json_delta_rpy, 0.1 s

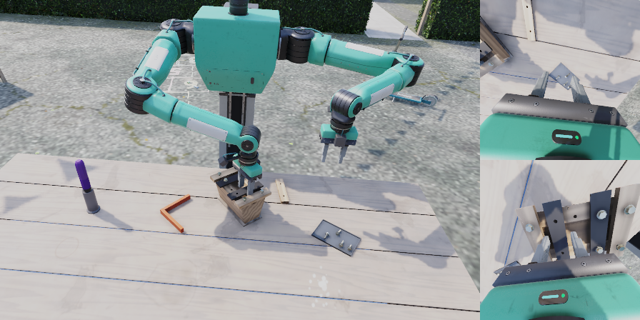R 520 81 886, 0 -1 -100, -78 -62 1, 44. L 481 368 1014, -1 -1 -100, 0 100 -1, 46. Base. Camera 1412 96 1659, -81 -4 -59, -7 100 4

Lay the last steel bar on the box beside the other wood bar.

{"right": {"grip": 0.41}}
